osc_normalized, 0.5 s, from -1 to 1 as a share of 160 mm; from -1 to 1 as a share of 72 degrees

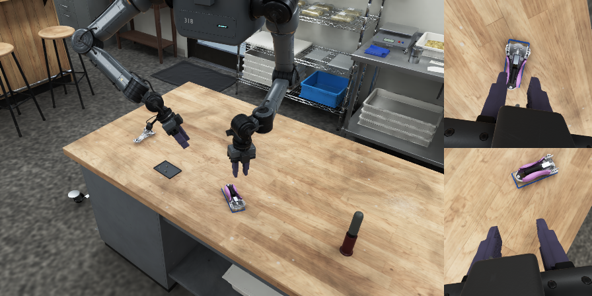R 201 -45 233, -15 54 -83, 87 47 15, 50. L 244 219 201, 0 0 -100, 68 -73 0, 30. Base. Camera 1221 581 1077, -73 -33 -59, -42 91 2

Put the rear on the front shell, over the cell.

[-0.200, -0.618, -0.114, -0.003, -0.106, 0.044, -0.06, 0.000, 0.000, 0.000, 0.000, 0.000, 0.000, 0.36, 0.000, 0.000, 0.000]
